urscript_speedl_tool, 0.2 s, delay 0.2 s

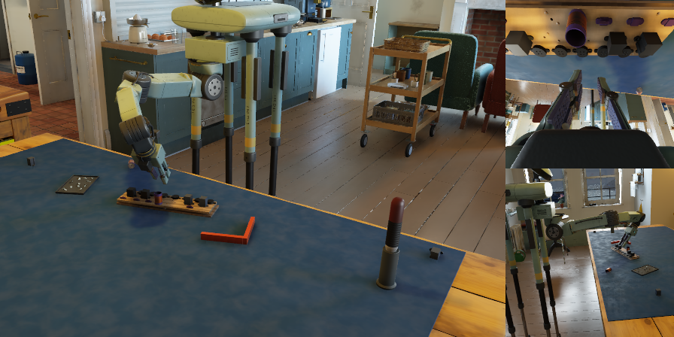R -283 617 1471, 15 80 59, -97 0 24, 27. Base. Camera 707, 1 37 93, 100 -2 0

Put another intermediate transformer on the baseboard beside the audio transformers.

speedl(in_tool([0.000, 0.000, 0.000, 0.00, 0.00, 0.00]), a=5)
rq_move(199)
set_base([0.000, -0.102, 0.00])
